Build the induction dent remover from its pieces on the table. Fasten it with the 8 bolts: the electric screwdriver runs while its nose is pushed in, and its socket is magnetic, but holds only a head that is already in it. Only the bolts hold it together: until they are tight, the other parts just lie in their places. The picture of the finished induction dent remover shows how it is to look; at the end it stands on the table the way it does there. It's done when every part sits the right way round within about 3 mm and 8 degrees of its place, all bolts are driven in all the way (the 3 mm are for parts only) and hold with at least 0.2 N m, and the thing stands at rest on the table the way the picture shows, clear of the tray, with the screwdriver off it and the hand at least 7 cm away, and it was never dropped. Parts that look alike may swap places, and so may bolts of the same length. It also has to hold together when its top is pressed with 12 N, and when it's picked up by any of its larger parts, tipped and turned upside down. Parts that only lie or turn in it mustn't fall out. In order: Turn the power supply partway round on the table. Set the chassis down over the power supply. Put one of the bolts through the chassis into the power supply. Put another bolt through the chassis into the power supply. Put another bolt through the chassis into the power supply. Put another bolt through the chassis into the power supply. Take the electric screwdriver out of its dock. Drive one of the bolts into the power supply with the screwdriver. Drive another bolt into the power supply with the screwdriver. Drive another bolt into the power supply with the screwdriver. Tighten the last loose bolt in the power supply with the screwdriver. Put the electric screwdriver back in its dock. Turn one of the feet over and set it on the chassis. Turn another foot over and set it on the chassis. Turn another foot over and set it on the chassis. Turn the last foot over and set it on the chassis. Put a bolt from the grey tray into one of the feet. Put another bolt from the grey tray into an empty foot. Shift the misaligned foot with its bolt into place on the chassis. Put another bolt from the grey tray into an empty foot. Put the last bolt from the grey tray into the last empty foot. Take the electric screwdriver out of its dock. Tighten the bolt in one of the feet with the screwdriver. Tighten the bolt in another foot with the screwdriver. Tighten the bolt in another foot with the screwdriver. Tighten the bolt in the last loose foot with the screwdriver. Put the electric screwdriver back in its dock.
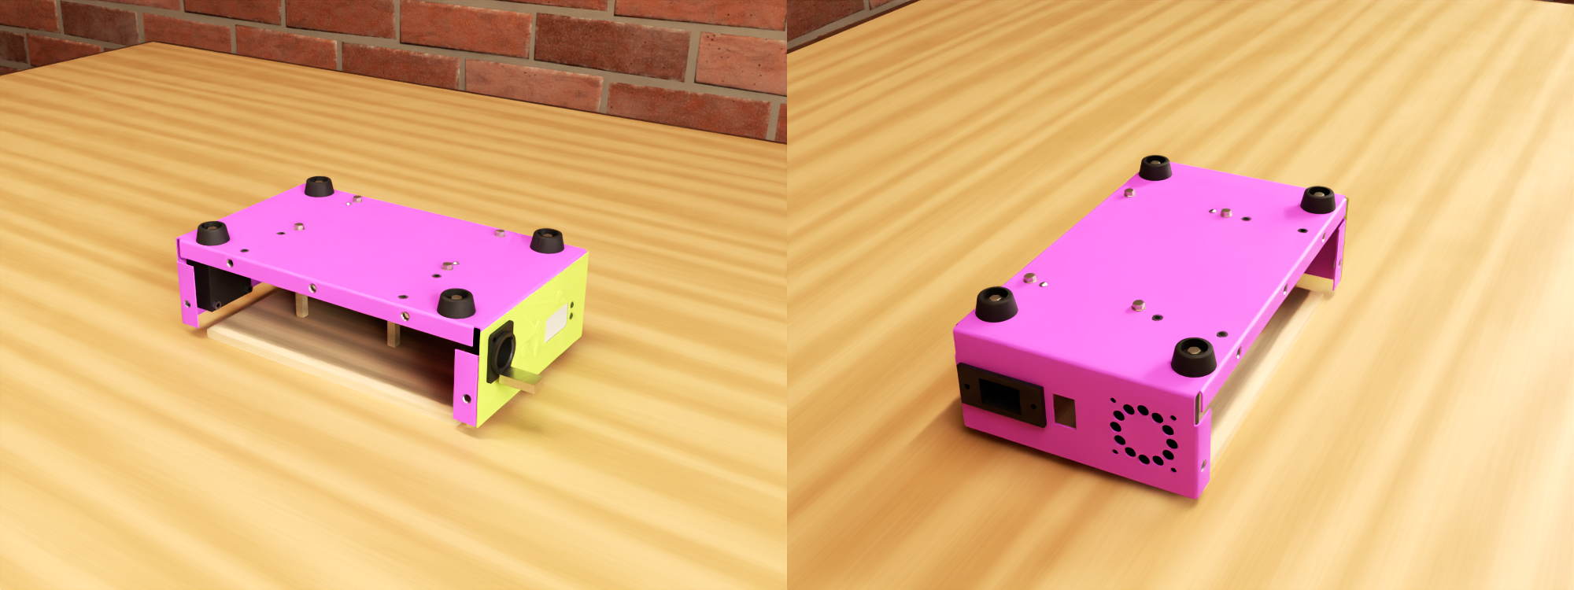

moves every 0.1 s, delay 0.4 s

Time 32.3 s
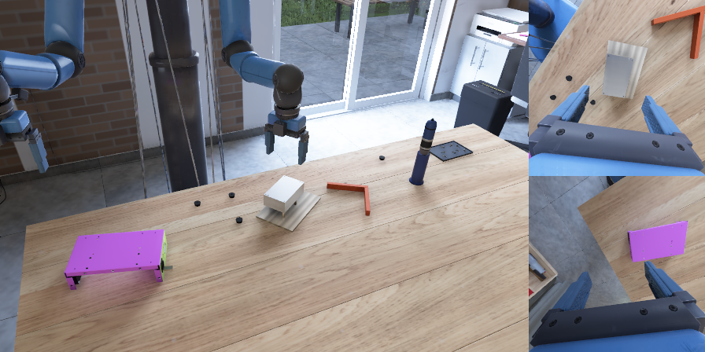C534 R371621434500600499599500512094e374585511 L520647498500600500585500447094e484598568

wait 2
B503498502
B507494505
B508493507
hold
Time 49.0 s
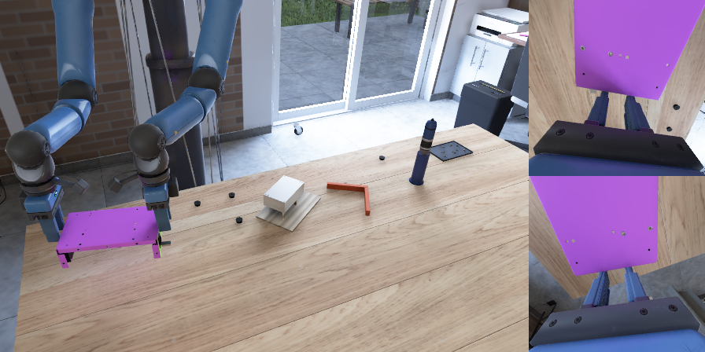C534 R383661426497600500519500402030e378609506 L445662438503600500480500598030e465603515

R525499486502484497500 L490494505498484503500
R525500487502484497500 L490494503498485503500
R525500489502485497500 L490495501497486503500
R523499493502487497500 L490496501497487503500
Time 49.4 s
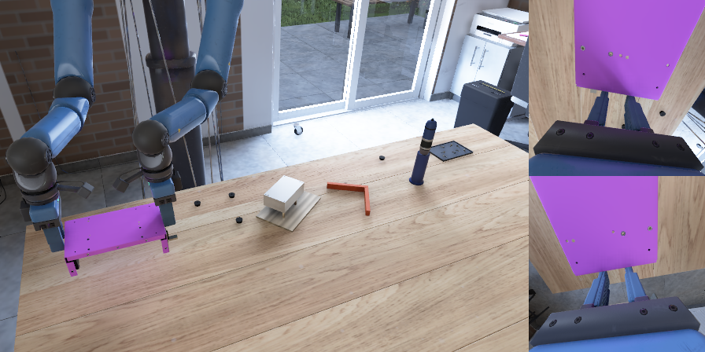C534 R388661418497600499540500408030e381603498 L445662443503600501459500591030e466606519

R519500497502490497500 L490496499497490503500
R515501501502494497500 L491495496497494503500
R511501504502497497500
hold
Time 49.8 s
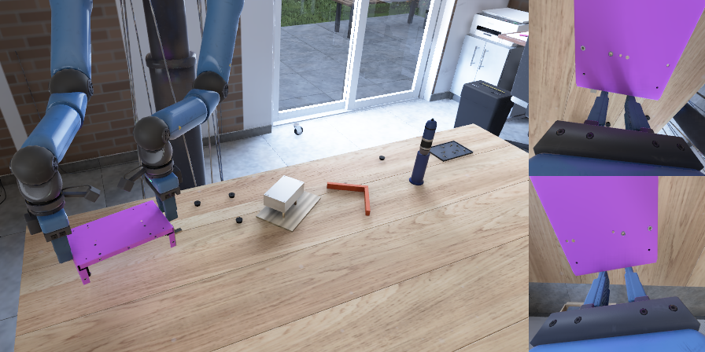C534 R395660409497600498560501420030e384595489 L445661447503600502439500579030e467609522

hold
hold
L492495494
B500501500
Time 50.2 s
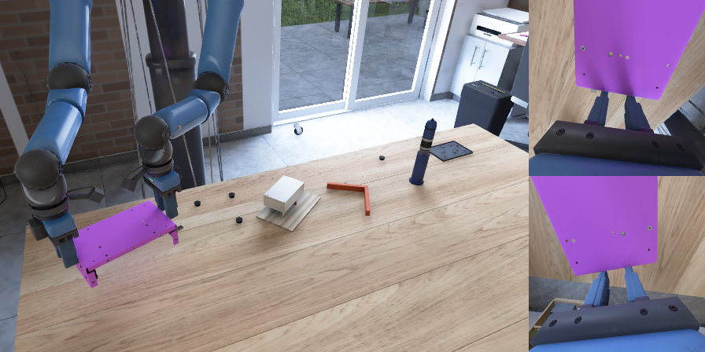C534 R398660406498600498568500426030e386590486 L444662448502600502432500573030e467609524

B499506502
B498514505
B497522508
L497494494 B496530510
B494537512
B493542514
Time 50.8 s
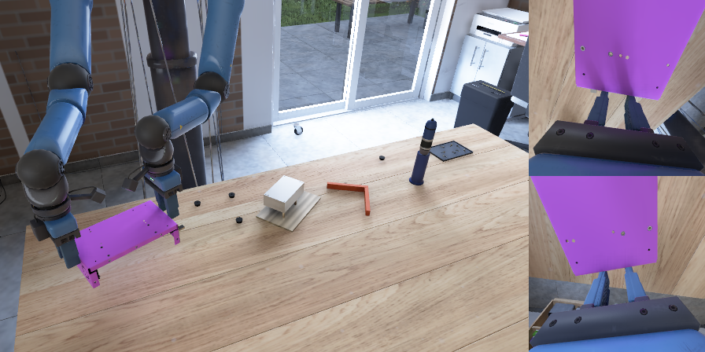C534 R401661407498600498568500427030e390591486 L447662449503600502431500572030e470609525

B493546516
B492551518
B491555519
B491557520
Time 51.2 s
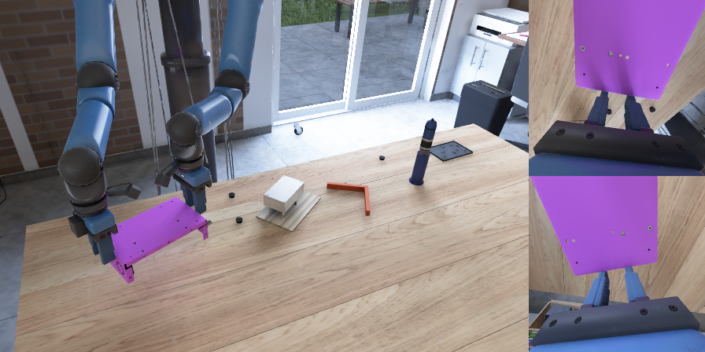C534 R420660410498600498571500429030e402591489 L465662454502600502429500570030e482609529

B491559521
B491560521
B490560520
B491557520
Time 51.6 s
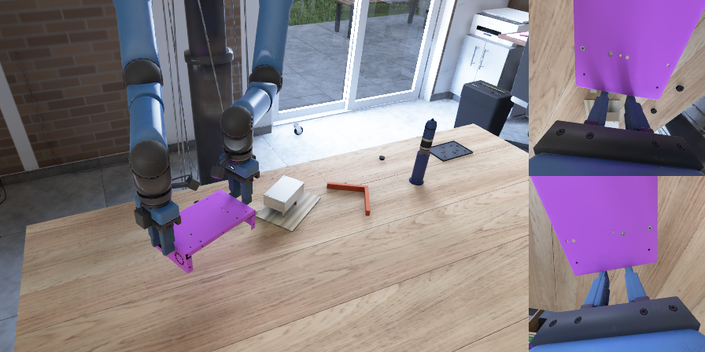C534 R457660418498600498575500434030e437590496 L499662465502600502424500565030e513609542

B491554519
B492551518
B493547516
B494542515
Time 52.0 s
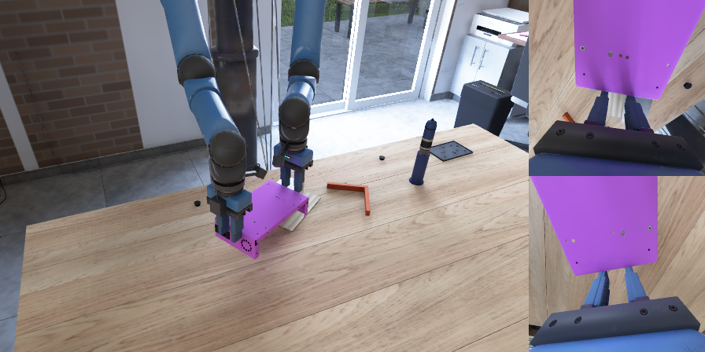C534 R494660429498600498579500439030e468590505 L532662478502600502420500560030e541609557

B494536513
B495530510
B497522507
B498515505
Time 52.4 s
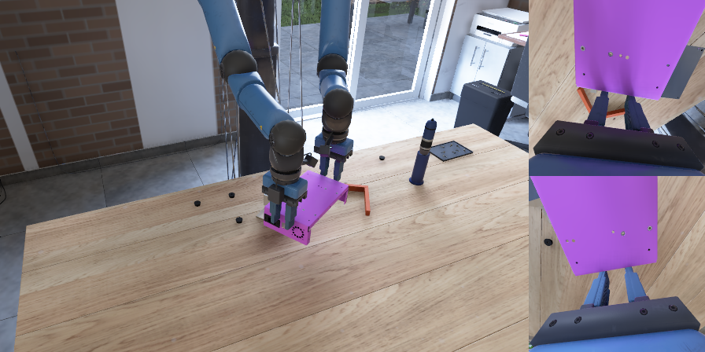C534 R522660439498600498582500443030e493590514 L558662491502600502417500556030e563609569

hold
hold
R504502508
hold
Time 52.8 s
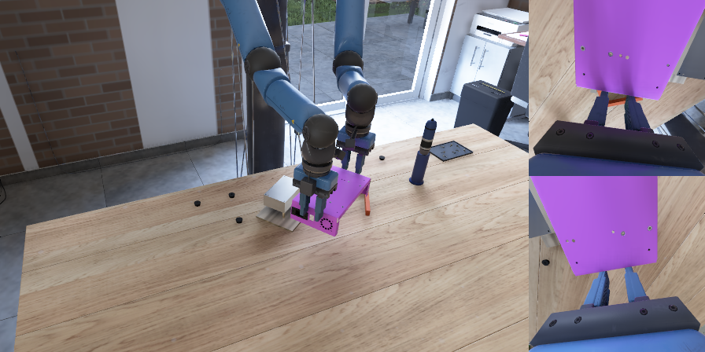C534 R535660445498600497584500445030e503590518 L570662497501600502416500554030e572609575

hold
hold
hold
hold
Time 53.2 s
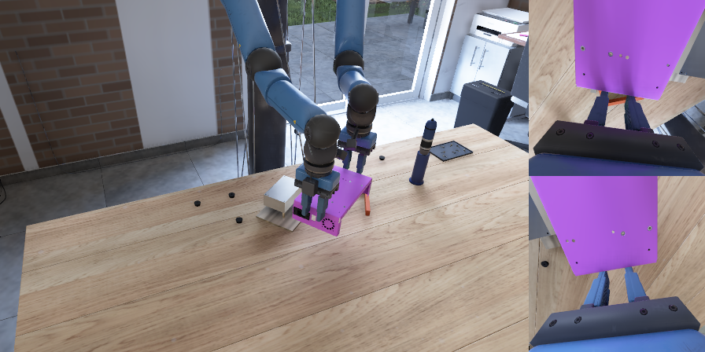C534 R535660445498600498584500445030e505591519 L570662497502600503416500554030e574609576

hold
hold
hold
hold
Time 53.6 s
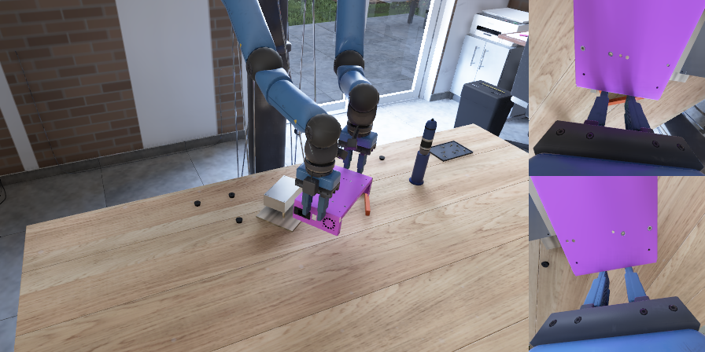C534 R536660445498600497584500445030e505591519 L570662497502600502416500554030e574609576

hold
hold
hold
hold
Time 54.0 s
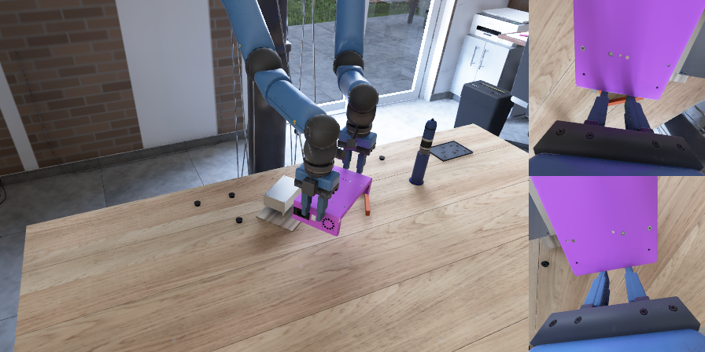C534 R535660445498600498584500445030e505591519 L570662497502600502416500554030e574609576

hold
hold
hold
hold
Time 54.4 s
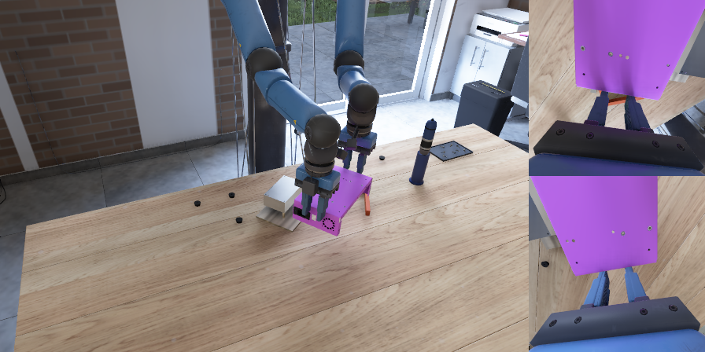C534 R536660445498600498584500445030e505591519 L570662497502600502416500554030e574609576

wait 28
R504501511 L493495493
R500501514 L489494496
R494501520503499498500 L481493502497499501500
R486500527 L473492508
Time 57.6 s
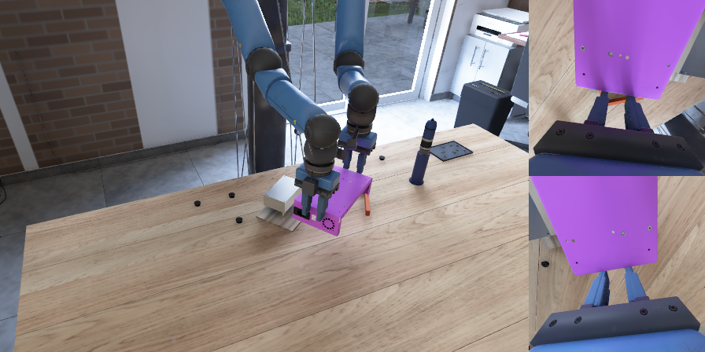C534 R536660445498600498584500445030e505591519 L570662497502600502416500554030e574609576

R480501533504499497500 L466492513
R476502537 L461493517496499501500
R476502537504498497500 L459492518497499501500
R476502538 L461493517497499502500
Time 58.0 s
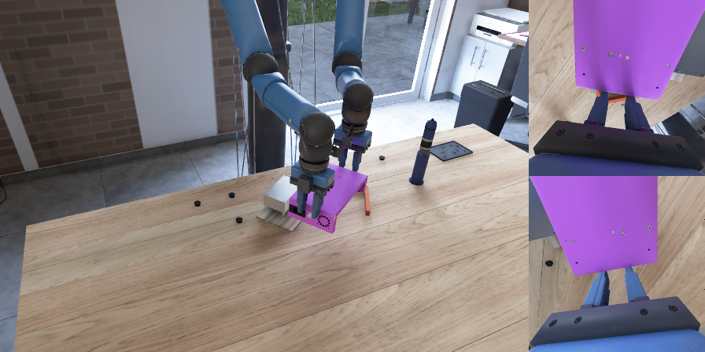C534 R530660449498600497584500445030e500598525 L565661501502600503416500554030e572611579

R478504536 L465496515497499502500
R483510531505499498500 L471500511
R489516525 L478506504
R496522518 L486514497
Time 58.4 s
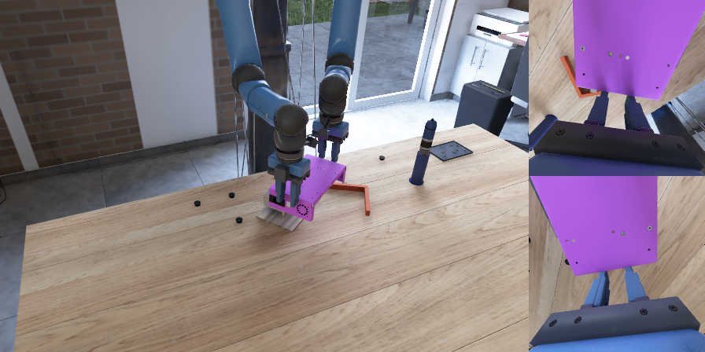C534 R518659459500600497585498447030e494607534 L552660512504600504415501552030e568614586

R501525513 L491518492
R503527510 L493519490
R504525509 L494517490
R505520509 L494513491
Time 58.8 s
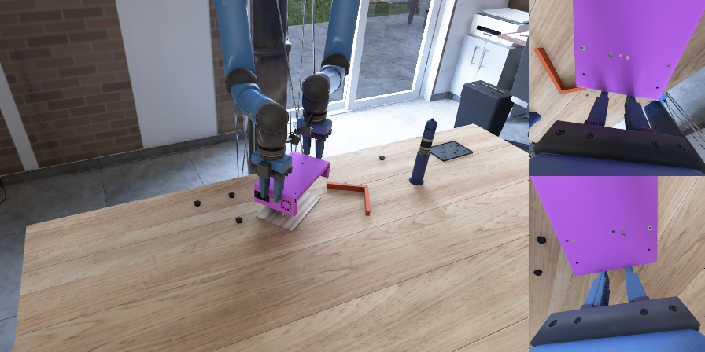C534 R509665467501600498585499447030e487614545 L542666520504600505415501552030e566617592

R505514510 L494508491
R505508510 L495503492
R505505509 L495499491
R504503509
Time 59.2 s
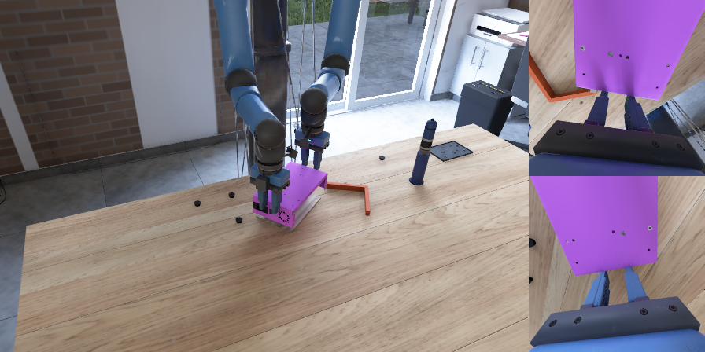C534 R509674467501600499585499447030e487614545 L542674520504600505415501552030e566617593

hold
hold
hold
hold
